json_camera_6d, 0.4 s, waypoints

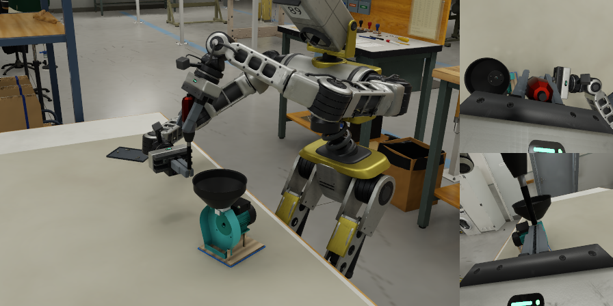R -109 49 1332, 54 36 -76, -84 21 -50, 3. L -111 -72 1269, -44 89 13, -45 -34 82, 30. Base. Camera 724, 1 -93 -38
{"right": {"position": [-0.109, 0.049, 1.332], "rotation": [0.023, -0.911, -0.411, -0.841, 0.205, -0.501], "gripper": 0.003}, "left": {"position": [-0.111, -0.072, 1.269], "rotation": [-0.777, -0.302, -0.552, -0.454, -0.338, 0.824], "gripper": 0.030}, "base": [0.000, 0.000, 0.000]}

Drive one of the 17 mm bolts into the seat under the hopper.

{"right": {"position": [-0.108, 0.047, 1.331], "rotation": [-0.013, -0.936, -0.351, -0.845, 0.197, -0.497], "gripper": 0.005}, "left": {"position": [-0.111, -0.066, 1.272], "rotation": [-0.778, -0.299, -0.552, -0.454, -0.339, 0.824], "gripper": 0.000}, "base": [0.000, 0.000, 0.000]}
